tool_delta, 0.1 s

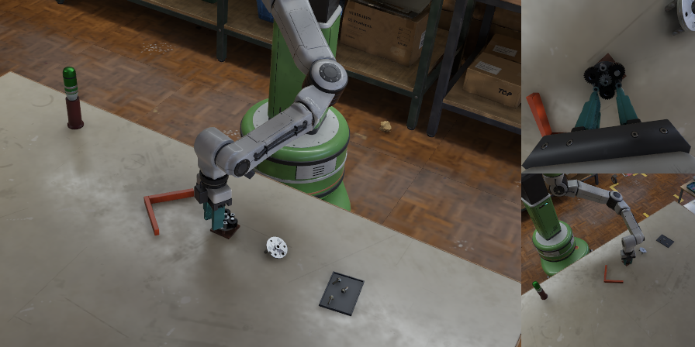R -54 1304 1426, 0 100 -1, 50 -1 -86, 31. Base. Camera 1349, 3 63 78, 100 -5 0

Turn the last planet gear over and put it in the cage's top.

R500500504500500500500 B500500500
